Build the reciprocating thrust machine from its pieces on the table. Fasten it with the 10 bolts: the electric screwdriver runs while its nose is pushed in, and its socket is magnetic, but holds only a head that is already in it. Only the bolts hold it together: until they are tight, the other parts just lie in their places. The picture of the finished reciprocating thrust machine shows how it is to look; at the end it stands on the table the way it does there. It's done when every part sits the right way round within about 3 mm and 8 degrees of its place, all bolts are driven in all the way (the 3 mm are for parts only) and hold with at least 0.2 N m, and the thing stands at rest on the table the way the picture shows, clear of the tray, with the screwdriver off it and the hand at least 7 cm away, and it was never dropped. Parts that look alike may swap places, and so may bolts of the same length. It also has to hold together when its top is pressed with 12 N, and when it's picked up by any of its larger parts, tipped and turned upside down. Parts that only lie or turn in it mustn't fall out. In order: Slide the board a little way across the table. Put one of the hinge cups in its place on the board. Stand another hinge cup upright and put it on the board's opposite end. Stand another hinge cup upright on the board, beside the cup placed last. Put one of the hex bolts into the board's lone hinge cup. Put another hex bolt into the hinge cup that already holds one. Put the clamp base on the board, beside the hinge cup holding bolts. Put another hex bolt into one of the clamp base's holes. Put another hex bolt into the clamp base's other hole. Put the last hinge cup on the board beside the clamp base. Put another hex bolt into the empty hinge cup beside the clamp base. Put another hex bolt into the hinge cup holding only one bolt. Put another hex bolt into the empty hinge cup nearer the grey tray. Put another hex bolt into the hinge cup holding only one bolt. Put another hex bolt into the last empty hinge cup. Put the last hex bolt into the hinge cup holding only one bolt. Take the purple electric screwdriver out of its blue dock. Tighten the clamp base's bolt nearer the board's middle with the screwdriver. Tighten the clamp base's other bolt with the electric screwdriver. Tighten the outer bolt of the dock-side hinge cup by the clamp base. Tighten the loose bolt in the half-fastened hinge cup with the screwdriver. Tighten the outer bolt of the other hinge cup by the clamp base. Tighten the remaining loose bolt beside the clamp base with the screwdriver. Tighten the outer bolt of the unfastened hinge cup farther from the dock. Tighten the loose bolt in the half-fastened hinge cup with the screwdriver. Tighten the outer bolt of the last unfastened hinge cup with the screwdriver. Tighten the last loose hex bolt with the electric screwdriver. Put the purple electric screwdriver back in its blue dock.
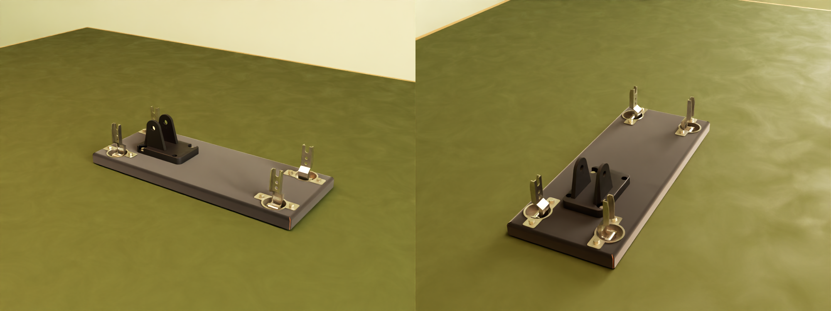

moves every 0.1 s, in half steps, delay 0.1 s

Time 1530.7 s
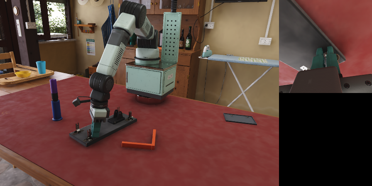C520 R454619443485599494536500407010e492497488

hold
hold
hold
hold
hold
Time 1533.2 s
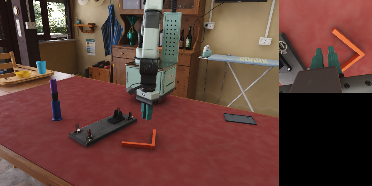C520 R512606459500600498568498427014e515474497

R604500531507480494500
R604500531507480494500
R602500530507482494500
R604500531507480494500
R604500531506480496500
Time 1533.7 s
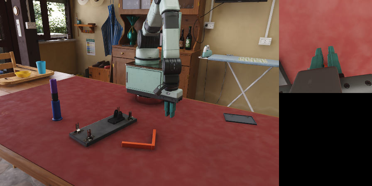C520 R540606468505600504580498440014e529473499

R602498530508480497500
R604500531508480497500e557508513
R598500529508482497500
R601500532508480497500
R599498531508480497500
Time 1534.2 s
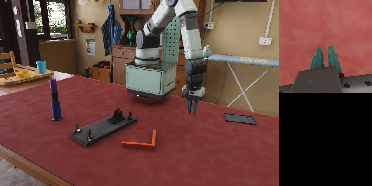C520 R570606477507599512591499458014e546476503

R599498531507482498500e556518517
R603500533507482498500
R599502531509480499500
R601502532509480499500
R599500531507480498500e556532517
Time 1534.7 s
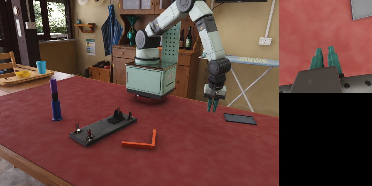C520 R596606485505598521597501475014e560482507

R599500531507480498500
R601500532507480498500
R599502531509482499500
R603500533509482499500
R600500530507482498500
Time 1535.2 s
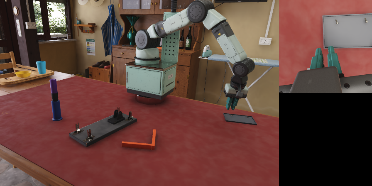C520 R620606493501596528600502491014e572490510

R600500530507480498500
R592502529507482498500e551570524
R582504527507484498500
R561512519504488500500
R540522513503492499500
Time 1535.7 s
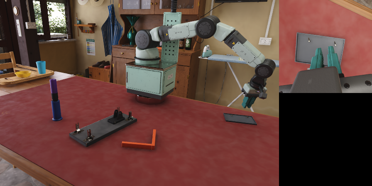C520 R645607501496594534600501508014e586511516

R522528510
R510528506
R505524504
R504516501
R502510501
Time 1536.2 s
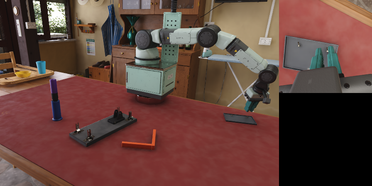C520 R649613502496594534600500510014e588518517

R499506502
hold
R500502500
hold
hold
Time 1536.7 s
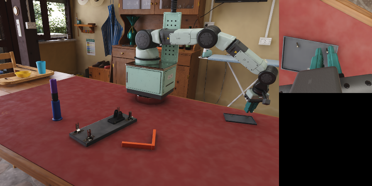C520 R649614502496594534600500509014e588520517

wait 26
R500510500500498500500
R499526502500496500500
R500532504
R501528503500498500500
R500520500
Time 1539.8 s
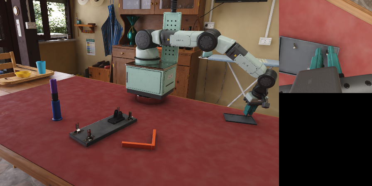C520 R649619503496594534599500511014e589523518

R500514500
R500510500
hold
R500502500
hold
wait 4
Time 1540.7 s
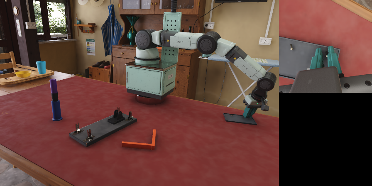C520 R649622503496594534599500512014e589527518

hold
hold
hold
hold
hold
hold
hold
hold
hold
hold
hold
hold
hold
hold
hold
hold
R499500502500500500486
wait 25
R500494500
R500484500
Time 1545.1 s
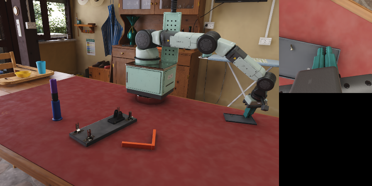C520 R649621503496594534599500512006e589526518

R503482499500510500500
R503490499500524500500
R502496501500538500500
R504498500500548500500
R503500499500550500500
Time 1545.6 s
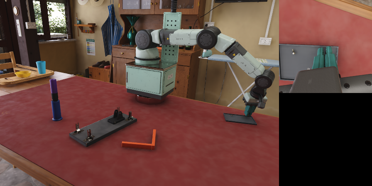C520 R649619503503594534600500492006e588520517

R503500499500544500500
R503502499500530500500
R502506501500516500500
R500508500501506498500
R500508500
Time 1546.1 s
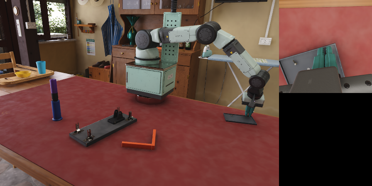C520 R650620503512594532593500463006e586514515

R500508500
R502504501
hold
R500502500
hold
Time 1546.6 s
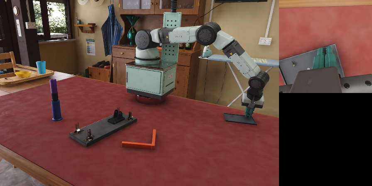C520 R650621503513594532593500463006e586516515

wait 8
R500502500
R500504500
R500504500
R500504500
Re506502507
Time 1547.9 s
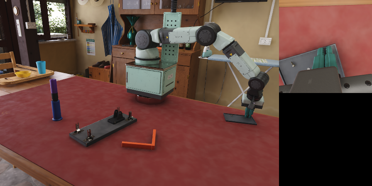C520 R650622503513594532593500463006e586516515

R500500500e500500500
hold
hold
hold
hold
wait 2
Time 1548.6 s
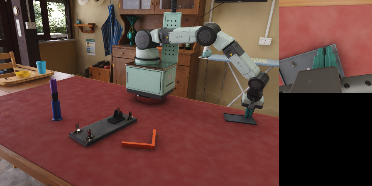C520 R650622503513594532593500463006e586516515

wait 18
R500500500500502500514
R500500500500502500506
hold
hold
hold
hold
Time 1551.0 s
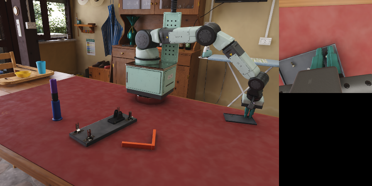C520 R650622503513594532593500462012e586516515

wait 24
R498488499
R498470495
R494454487512500496500
R491446479532502489500
R490452477550504481500
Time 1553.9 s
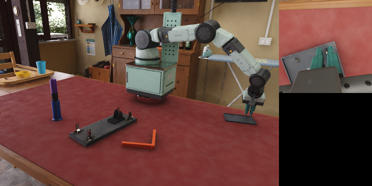C520 R649615501515591538592500462012e584513513

R496466488559504475505
R498480495554502478500
R500492500541502482500
R501506503526502488497
R502518505
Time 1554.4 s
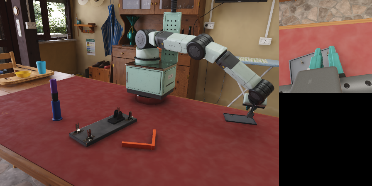C520 R648608499531563571591501460017e573530500

R502520507
R502516505
R501510503
R502506501
R502502501
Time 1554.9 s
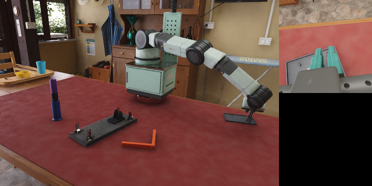C520 R649612500532561572591501459014e573537501

hold
hold
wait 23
R500502500
R501510503500504500500
R502520505500510500500
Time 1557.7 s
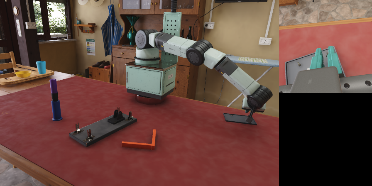C520 R649613500532561572591501459014e573537501

R502524505501512498500
R502524505500510500500
R502522507500506500500
R502516507
R501510503
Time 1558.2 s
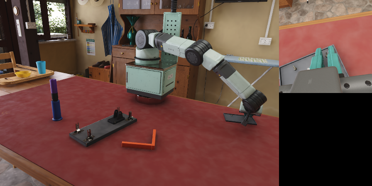C520 R649618502538561570588501452014e572537500

R502508501
R501506503
R501504503
hold
R500502500
